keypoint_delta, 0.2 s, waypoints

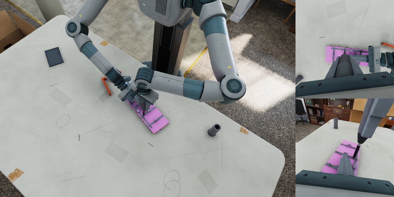R 17 1025 486, 70 48 -53, -60 -1 -80, 0. L 7 911 443, 0 100 1, -80 0 60, 37. Base. Camera 1056, 3 88 47, 100 -3 0

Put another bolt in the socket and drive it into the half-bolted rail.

R499502499498504502498504502 L500503501530501476472501520 B500500500
